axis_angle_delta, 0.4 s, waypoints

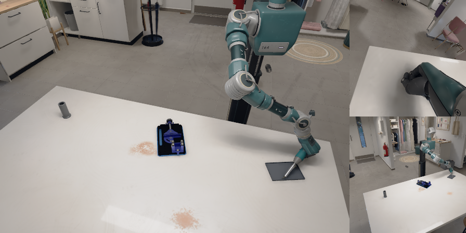R 437 184 6, -23 3 -97, 70 70 -14, 0, tips 35 65 102, 20 40 66, 5 37 68, -9 30 68, -21 28 68. Base. Camera 1165 -444 886, -75 -1 -66, -2 100 0

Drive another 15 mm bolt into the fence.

position: 1.9 0.7 0.1; rotation: -0.06 -0.07 -1.00 6.0; thumb: -0.1 0.2 -0.1; index: 0.0 0.6 -1.1; middle: -0.1 0.6 -1.3; ring: -0.2 1.2 -2.0; little: -0.2 1.1 -2.3
base: 0.0 0.0 0.0
